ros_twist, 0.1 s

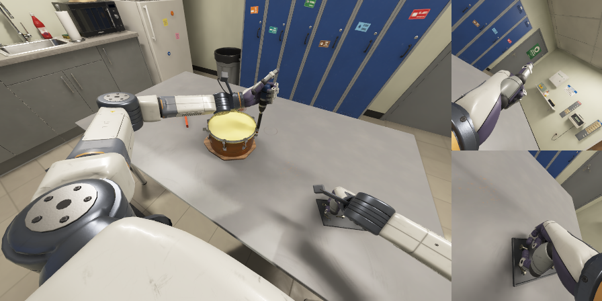R 508 -158 10, 0 0 -100, 100 -6 0, 4, tips 17 33 106, 18 62 108, 6 44 74, -10 40 66, -21 39 59. L 643 146 308, -1 -99 11, -99 -1 -16, 0, tips 66 -95 80, 22 -41 74, 5 -40 73, -11 -37 70, -28 -40 71. Base. Head 32 48. Camera 117 42 562, 57 36 -74, 54 -84 0

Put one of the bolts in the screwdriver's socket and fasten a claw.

right_twist: {linear: {x: 0.000, y: 0.000, z: 0.000}, angular: {x: 0.00, y: 0.00, z: 0.00}}
right_gripper: {position: 0.004}
right_thumb: {thumb_x: 0.000, thumb_y: 0.000, thumb_z: 0.000}
right_index: {index_x: 0.000, index_y: 0.000, index_z: 0.000}
right_middle: {middle_x: 0.000, middle_y: 0.000, middle_z: 0.000}
right_ring: {ring_x: 0.000, ring_y: 0.000, ring_z: 0.000}
right_little: {little_x: 0.000, little_y: 0.000, little_z: 0.000}
left_twist: {linear: {x: 0.002, y: 0.001, z: -0.026}, angular: {x: 0.00, y: 0.00, z: 0.00}}
left_gripper: {position: 0.000}
left_thumb: {thumb_x: 0.000, thumb_y: 0.000, thumb_z: 0.000}
left_index: {index_x: 0.000, index_y: 0.000, index_z: 0.000}
left_middle: {middle_x: 0.000, middle_y: 0.000, middle_z: 0.000}
left_ring: {ring_x: 0.000, ring_y: 0.000, ring_z: 0.000}
left_little: {little_x: 0.000, little_y: 0.000, little_z: 0.000}
cmd_vel: {linear: {x: 0.000, y: 0.000}, angular: {z: 0.00}}
head: {pan: 0.00, tilt: 0.00}
